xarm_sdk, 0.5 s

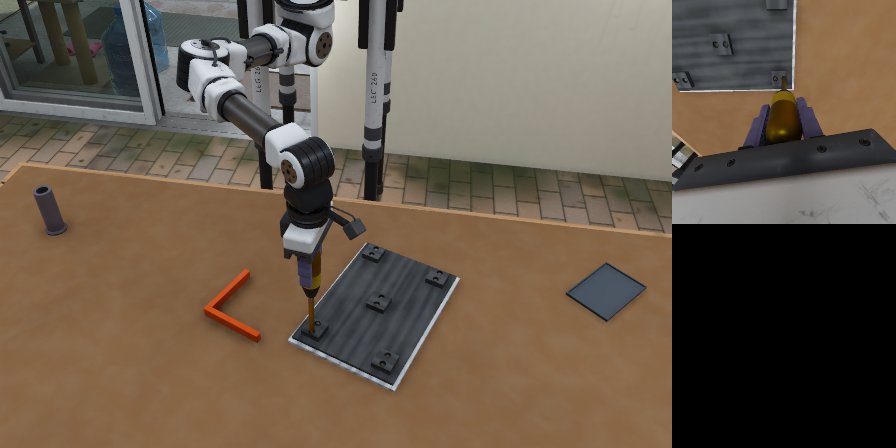R 832 134 945, 0 0 -100, 99 -13 0, 35. Base. Camera 1552 299 1671, -75 -13 -64, -17 98 1
arm.set_servo_cartesian([832.4, 134.2, 944.7, 180.0, -0.2, 82.4])
arm.set_gripper_position(272)
base.move(0.0, 0.0, 0.0)

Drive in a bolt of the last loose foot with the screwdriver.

arm.set_servo_cartesian([832.5, 134.3, 941.3, 179.9, -0.2, 82.4])
arm.set_gripper_position(7)
base.move(0.0, -0.1, 0.0)
